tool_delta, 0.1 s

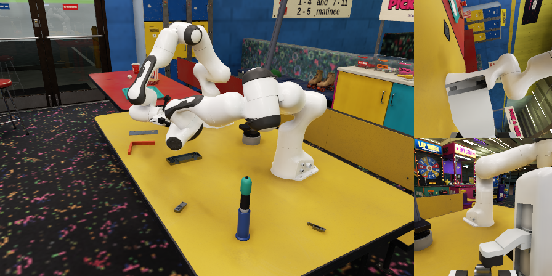R -130 526 1520, 93 -4 -37, -37 -3 -93, 27. L -117 528 1505, 5 -4 100, 17 -98 -5, 25. Camera 711, 0 39 92, 100 -1 0

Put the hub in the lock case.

R501500500500500500503 L500500500500500500475
